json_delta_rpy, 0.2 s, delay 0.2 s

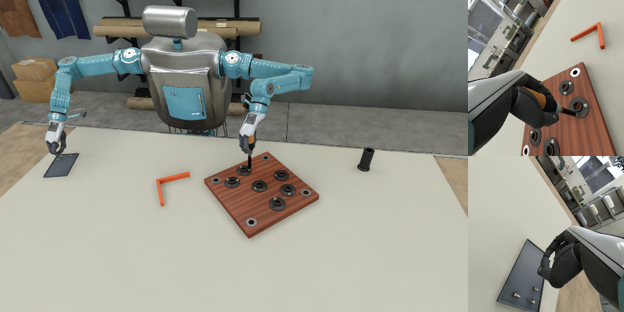R 558 -425 824, 8 -13 -99, 99 8 7, 0, tips 18 40 105, 19 54 107, 6 45 65. L 513 368 899, 3 9 -100, -94 34 0, 22, tips 15 -22 124, 24 -61 126, 6 -57 125. Base. Camera 1351 481 1550, -76 -16 -63, -18 98 -3

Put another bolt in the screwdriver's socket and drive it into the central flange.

{"right": {"position": {"x": 2.0, "y": 34.2, "z": 9.0}, "rotation": {"roll": -5.1, "pitch": -1.9, "yaw": 13.4}}, "left": {"position": {"x": 2.9, "y": -13.9, "z": 18.8}, "rotation": {"roll": -0.4, "pitch": -0.3, "yaw": -1.0}, "grip": 0.07}}
